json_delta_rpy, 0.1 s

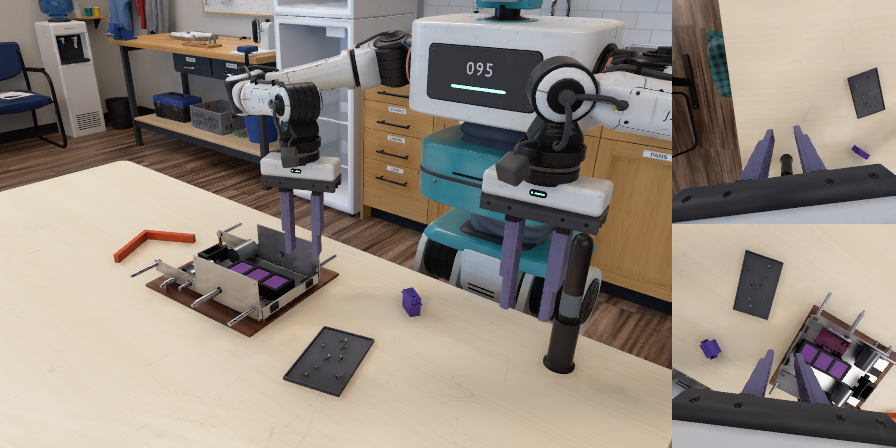R 384 -189 131, 0 -1 -100, 44 -90 1, 38. L 415 233 207, 0 0 -100, 10 -100 0, 37. Base. Camera 990 442 577, -67 -61 -42, -67 74 -1

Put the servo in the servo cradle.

{"right": {"position": {"x": -9.0, "y": 20.6, "z": -2.8}, "rotation": {"roll": 0.0, "pitch": 0.1, "yaw": 3.4}}}
